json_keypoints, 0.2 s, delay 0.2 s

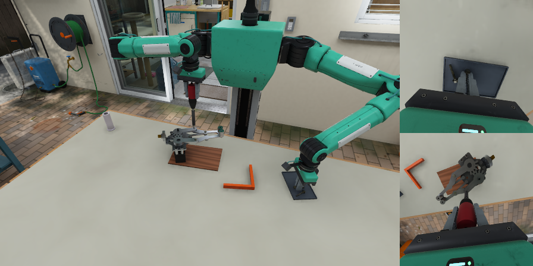R 406 -157 1075, 0 0 -100, 0 -100 0, 37. L 498 355 775, 0 0 -100, -93 -37 1, 5. Base. Camera 1177 195 1510, -73 -31 -61, -37 93 -3
{"right": {"points": [405.7, -157.0, 1194.6, 405.8, -129.0, 1074.5, 405.7, -185.6, 1074.7]}, "left": {"points": [498.7, 355.1, 895.1, 486.8, 350.1, 775.2, 509.6, 359.2, 775.1]}, "base": [0.0, 0.0, 0.000]}

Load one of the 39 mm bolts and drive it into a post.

{"right": {"points": [406.3, -155.8, 1191.5, 406.4, -146.1, 1071.4, 406.4, -166.1, 1071.5]}, "left": {"points": [498.4, 355.1, 895.0, 488.8, 351.0, 775.0, 507.4, 358.4, 775.0]}}
